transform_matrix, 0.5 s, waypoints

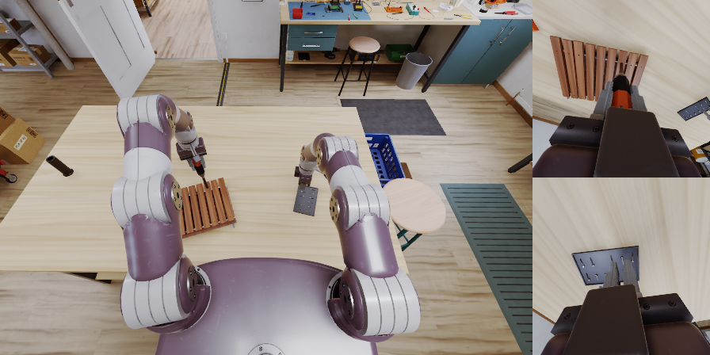R 552 -150 824, 0 0 -100, 99 -17 0, 12. L 543 284 974, -2 0 -100, 33 -94 -1, 31. Base. Camera 14 2 1693, 55 1 -83, 2 -100 0
right matrix: 0.165 0.986 -0.002 0.552 0.986 -0.165 0.003 -0.150 0.003 -0.003 -1.000 0.824; gripper: 0.012
left matrix: 0.942 0.334 -0.019 0.543 0.335 -0.942 0.000 0.284 -0.018 -0.006 -1.000 0.974; gripper: 0.031
base: 0.000 0.000 0.000

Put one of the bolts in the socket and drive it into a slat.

right matrix: 0.166 0.986 0.002 0.552 0.986 -0.166 0.003 -0.150 0.003 0.001 -1.000 0.825
left matrix: 0.942 0.335 -0.016 0.543 0.335 -0.942 -0.003 0.285 -0.016 -0.003 -1.000 0.971; gripper: 0.000
